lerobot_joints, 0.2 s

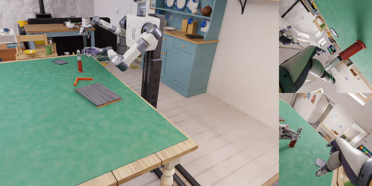R joints -41 50 66 113 103 -64 -36, 378 -521 272, 39 14 -91, 85 31 42, 69, tips 15 -12 123, 15 101 125, 7 43 74, -10 41 66, -21 39 60. L joints 44 -9 -93 90 -35 -62 -9, 456 -270 161, 100 -1 -9, 2 100 9, 96, tips 15 12 123, 21 -102 125, 4 -106 125, -13 -106 122, -28 -104 102. Torso joints 695. Base. Camera 1010 1491 733, -49 -74 -46, -85 53 6
{"right_j1.pos": -40.6, "right_j2.pos": 49.7, "right_j3.pos": 65.9, "right_j4.pos": 112.6, "right_j5.pos": 102.6, "right_j6.pos": -64.1, "right_j7.pos": -36.2, "right_grip.pos": 72, "right_thumb_x.pos": 15.3, "right_thumb_y.pos": -11.9, "right_thumb_z.pos": 123.0, "right_index_x.pos": 15.4, "right_index_y.pos": 101.5, "right_index_z.pos": 125.1, "right_middle_x.pos": 6.6, "right_middle_y.pos": 43.5, "right_middle_z.pos": 73.9, "right_ring_x.pos": -9.7, "right_ring_y.pos": 40.6, "right_ring_z.pos": 66.5, "right_little_x.pos": -20.9, "right_little_y.pos": 39.4, "right_little_z.pos": 59.7, "left_j1.pos": 43.8, "left_j2.pos": -8.8, "left_j3.pos": -93.4, "left_j4.pos": 90.1, "left_j5.pos": -35.4, "left_j6.pos": -61.6, "left_j7.pos": -9.3, "left_grip.pos": 100, "left_thumb_x.pos": 15.1, "left_thumb_y.pos": 12.0, "left_thumb_z.pos": 123.1, "left_index_x.pos": 20.6, "left_index_y.pos": -102.0, "left_index_z.pos": 125.4, "left_middle_x.pos": 4.1, "left_middle_y.pos": -106.1, "left_middle_z.pos": 125.1, "left_ring_x.pos": -12.7, "left_ring_y.pos": -106.4, "left_ring_z.pos": 121.8, "left_little_x.pos": -27.9, "left_little_y.pos": -104.3, "left_little_z.pos": 102.2, "t1.pos": 695.2, "forward.pos": 0.0, "left.pos": 0.0, "turn_left.pos": 0.0}

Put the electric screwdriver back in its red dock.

{"right_j1.pos": -40.6, "right_j2.pos": 49.8, "right_j3.pos": 66.0, "right_j4.pos": 112.7, "right_j5.pos": 102.6, "right_j6.pos": -64.2, "right_j7.pos": -36.1, "right_grip.pos": 72, "right_thumb_x.pos": 15.8, "right_thumb_y.pos": -12.0, "right_thumb_z.pos": 123.2, "right_index_x.pos": 15.3, "right_index_y.pos": 104.9, "right_index_z.pos": 123.9, "right_middle_x.pos": 6.6, "right_middle_y.pos": 43.5, "right_middle_z.pos": 74.0, "right_ring_x.pos": -9.8, "right_ring_y.pos": 40.6, "right_ring_z.pos": 66.5, "right_little_x.pos": -21.7, "right_little_y.pos": 39.5, "right_little_z.pos": 59.2, "left_j1.pos": 41.8, "left_j2.pos": -8.9, "left_j3.pos": -92.9, "left_j4.pos": 91.4, "left_j5.pos": -36.5, "left_j6.pos": -62.5, "left_j7.pos": -11.1, "left_grip.pos": 100, "left_thumb_x.pos": 14.9, "left_thumb_y.pos": 12.0, "left_thumb_z.pos": 123.1, "left_index_x.pos": 20.7, "left_index_y.pos": -106.1, "left_index_z.pos": 123.4, "left_middle_x.pos": 4.1, "left_middle_y.pos": -106.3, "left_middle_z.pos": 125.1, "left_ring_x.pos": -12.8, "left_ring_y.pos": -106.7, "left_ring_z.pos": 121.7, "left_little_x.pos": -28.0, "left_little_y.pos": -104.1, "left_little_z.pos": 102.3, "t1.pos": 694.4, "forward.pos": 0.0, "left.pos": -0.1, "turn_left.pos": 0.0}
